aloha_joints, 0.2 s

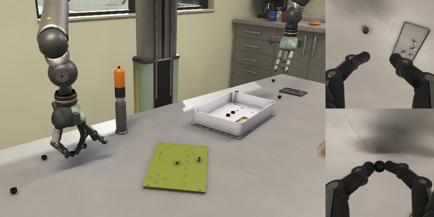R joints 1 67 -19 62 -63 -11 -31, 331 -651 54, 0 1 -100, -8 100 1, 13, tips 0 -17 144, 23 91 138, 0 14 146, -23 96 135. L joints 66 81 -102 116 -58 -18 49, 332 420 143, 0 0 -100, -33 94 0, 29, tips 0 24 145, 23 -102 130, 0 -22 147, -23 -102 129. Torso joints 886. Base. Camera 1172 -986 514, -73 58 -35, 62 78 1
[1.143, 1.418, -1.778, 2.023, -1.013, -0.321, 0.860, 0.23, 0.000, 0.024, 0.145, 0.023, -0.102, 0.130, 0.000, -0.022, 0.147, -0.023, -0.102, 0.129, 0.010, 1.168, -0.336, 1.080, -1.104, -0.198, -0.549, 0.10, 0.000, -0.017, 0.144, 0.023, 0.091, 0.138, 0.000, 0.014, 0.146, -0.023, 0.096, 0.135, 0.886, 0.000, 0.000, 0.000]

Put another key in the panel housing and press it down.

[1.144, 1.417, -1.778, 2.022, -1.013, -0.320, 0.859, 0.23, 0.000, 0.024, 0.145, 0.023, -0.104, 0.128, 0.000, -0.022, 0.147, -0.023, -0.102, 0.129, -0.047, 1.163, -0.293, 1.264, -1.135, -0.272, -0.320, 0.00, 0.000, -0.014, 0.143, 0.023, 0.091, 0.137, 0.000, 0.010, 0.144, -0.023, 0.097, 0.135, 0.886, 0.000, 0.000, 0.000]
